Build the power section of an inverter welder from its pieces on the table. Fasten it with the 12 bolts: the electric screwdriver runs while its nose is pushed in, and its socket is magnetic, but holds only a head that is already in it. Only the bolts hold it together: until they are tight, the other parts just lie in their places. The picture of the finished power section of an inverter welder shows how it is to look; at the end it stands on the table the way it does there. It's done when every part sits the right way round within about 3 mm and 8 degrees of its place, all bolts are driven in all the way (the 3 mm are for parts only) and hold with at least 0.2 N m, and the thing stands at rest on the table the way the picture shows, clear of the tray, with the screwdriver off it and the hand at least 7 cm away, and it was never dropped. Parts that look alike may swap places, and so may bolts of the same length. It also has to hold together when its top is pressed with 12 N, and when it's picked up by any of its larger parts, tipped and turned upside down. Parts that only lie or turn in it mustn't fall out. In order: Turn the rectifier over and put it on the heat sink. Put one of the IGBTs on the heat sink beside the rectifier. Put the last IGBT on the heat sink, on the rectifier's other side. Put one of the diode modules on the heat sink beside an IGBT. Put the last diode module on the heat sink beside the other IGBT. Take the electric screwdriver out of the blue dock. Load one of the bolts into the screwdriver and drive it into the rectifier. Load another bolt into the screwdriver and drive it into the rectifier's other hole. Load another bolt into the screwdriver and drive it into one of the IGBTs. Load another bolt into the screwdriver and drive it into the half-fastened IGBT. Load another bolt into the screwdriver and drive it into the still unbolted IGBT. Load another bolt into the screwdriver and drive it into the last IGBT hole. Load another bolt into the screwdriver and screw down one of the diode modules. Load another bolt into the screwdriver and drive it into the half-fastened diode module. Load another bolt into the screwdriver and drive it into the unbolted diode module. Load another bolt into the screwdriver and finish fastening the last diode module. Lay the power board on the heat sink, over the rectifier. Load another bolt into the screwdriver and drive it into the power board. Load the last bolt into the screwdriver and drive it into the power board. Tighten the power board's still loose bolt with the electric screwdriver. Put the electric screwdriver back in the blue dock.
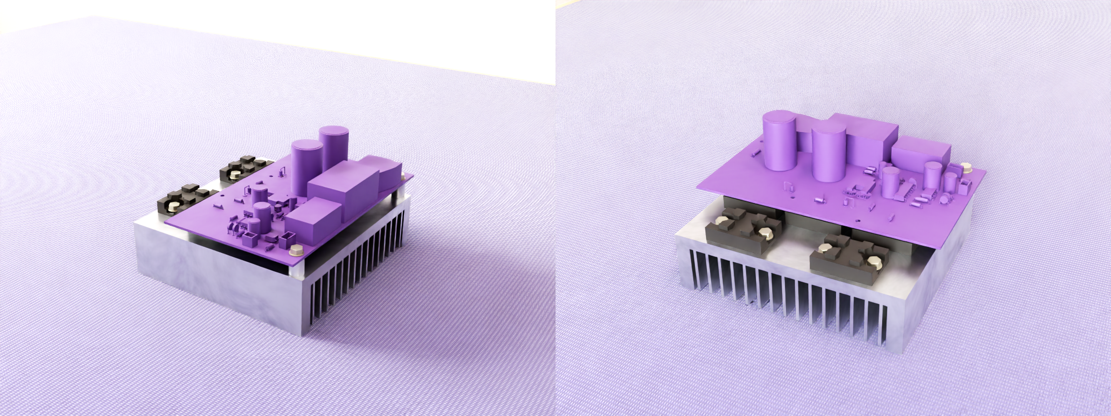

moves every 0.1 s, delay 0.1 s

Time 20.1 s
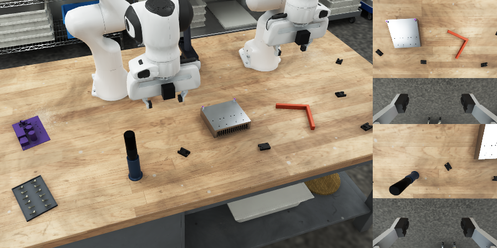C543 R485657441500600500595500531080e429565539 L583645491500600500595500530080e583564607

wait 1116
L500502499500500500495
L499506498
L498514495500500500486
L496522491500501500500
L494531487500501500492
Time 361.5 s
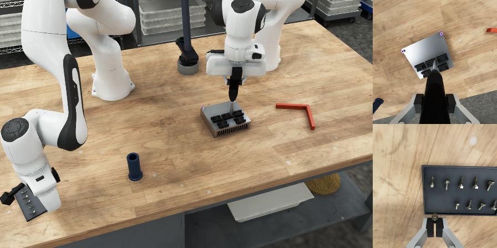C543 R393721405500600500438500578003e413592490 L542681498501600500600499496033e584566588

hold
hold
hold
hold
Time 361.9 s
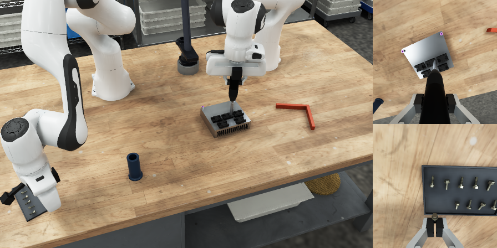C543 R393721405500600500438500578003e413592490 L543681498501600500600499496033e584566588

hold
hold
hold
hold
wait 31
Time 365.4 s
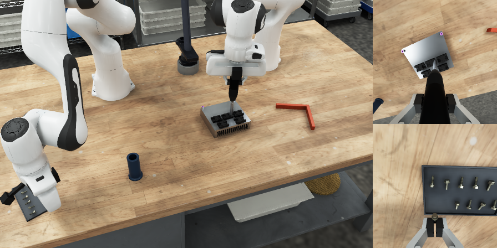C543 R393721405500600500438500578003e413592490 L543681498501600500600499496033e584566588

hold
hold
hold
hold
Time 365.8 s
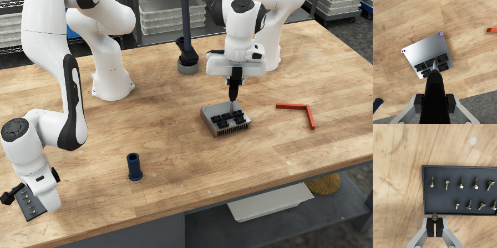C543 R393721405500600500438500578003e413592490 L543681498501600500600499496033e584566588

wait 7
R503498502500503500500 L500503500
R507495503501506500500 L500501500
R514490506502512499500 L501497501
R520487509504518499500 L501494501
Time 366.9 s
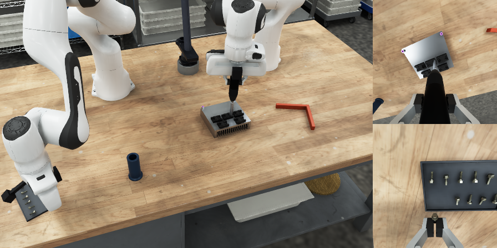C543 R396719407501600501445500584003e415590491 L543680498500600500600500496033e584566589

R528484512505524498500 L501488500
R534481513506528498500 L500480498
R538480515507530498500 L498477493
R541479515509531498500 L497478487
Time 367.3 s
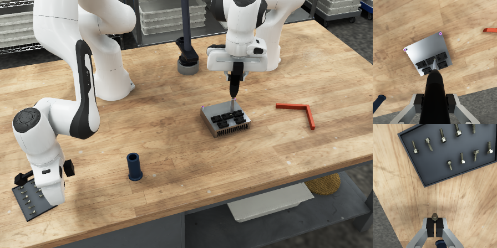C543 R408712411505600507476495597003e419586495 L543675498500600500600500496033e584565591

R542480516510532499500 L496477479
R544480516511531499500 L495476472
R544482517512531499500 L493474465
R545483517512530500500 L492473461
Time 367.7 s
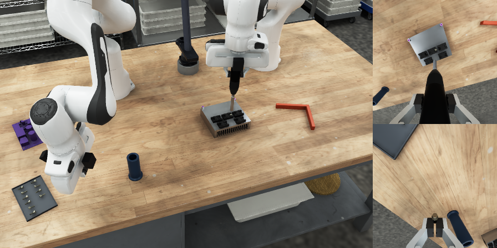C543 R425704418512598517522481596003e425580502 L541666488501600501600499496033e584566589

R545484518514530501500 L492474460
R546485518515529501500 L493477463
R547487519516528501500 L494483468
R548488519517527501500e513499504 L495490475
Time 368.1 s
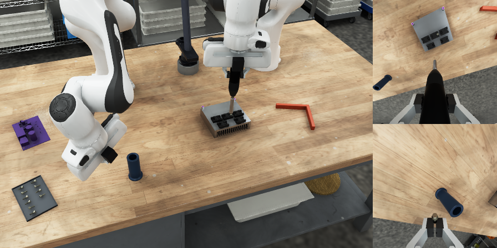C543 R446697427521593530565463567003e430577507 L538655471501600501600499496033e584570576

R549491520519527502500 L497498484
R549493521520526502500 L498503491
R550494521521524503500 L498505496
R550495521522522503500 L499504499
